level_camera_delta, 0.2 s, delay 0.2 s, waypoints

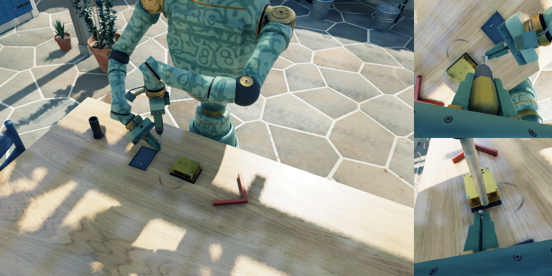R -168 904 803, 72 56 -41, -49 0 -87, 2. L -153 733 784, -1 100 0, -21 0 98, 31. Base. Camera 983, 2 72 69, 100 -3 0

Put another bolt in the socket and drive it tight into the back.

R502501500499499500498 L499499502500500500469 B500501500
